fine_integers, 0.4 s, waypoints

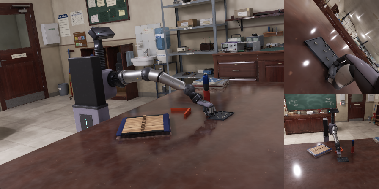R 49 -837 0, 0 -15 -99, -3 -99 15, 0, tips 15 35 89, 15 47 92, 5 38 53, -9 36 47. Base. Camera -1497 -1585 526, 77 61 -20, 60 -79 -11
4940,-83652,11,29910,-513,52,0,1541,3541,8937,1539,4719,9178,528,3752,5269,-868,3621,4686,0,0,0

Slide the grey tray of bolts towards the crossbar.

3797,-82890,-287,30001,-520,27,0,1531,4493,8390,1856,3329,8360,528,3754,5261,-864,3557,4729,1,-8,4
